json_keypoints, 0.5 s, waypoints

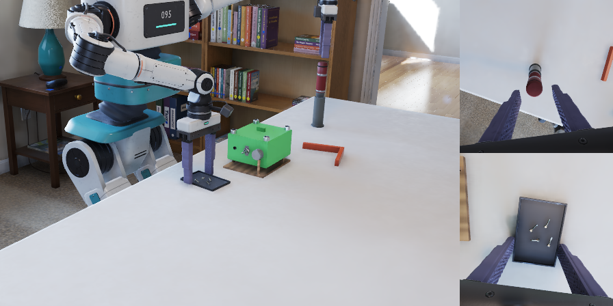R 404 -197 16, 1 0 -100, -12 -99 0, 78. L 471 483 268, 0 0 -100, 50 -86 0, 56. Camera 1226 -1449 615, -47 81 -34, 86 51 3
{"right": {"points": [403.0, -196.5, 136.0, 409.7, -148.2, 15.9, 398.5, -245.4, 16.1]}, "left": {"points": [470.8, 483.2, 387.6, 490.1, 450.4, 267.7, 452.1, 515.8, 267.5]}}

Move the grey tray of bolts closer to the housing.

{"right": {"points": [402.3, -195.4, 134.0, 408.4, -139.8, 14.0, 396.5, -251.0, 14.0]}, "left": {"points": [470.5, 483.5, 387.6, 489.9, 450.6, 267.7, 451.9, 516.0, 267.5]}}
